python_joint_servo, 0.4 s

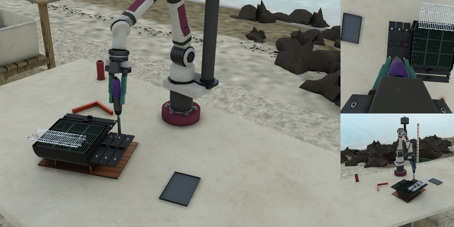R joints 2 8 112 -5 55 -48, 386 17 236, 23 11 -97, 43 -90 0, 29. Camera 1178 902 839, -68 -55 -49, -64 77 1
arm.servo_j([0.032, 0.137, 1.949, -0.093, 0.968, -0.830])
arm.gripper.move(0.029)

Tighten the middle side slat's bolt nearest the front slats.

arm.servo_j([0.035, 0.135, 1.949, -0.095, 0.968, -0.830])
arm.gripper.move(0.000)
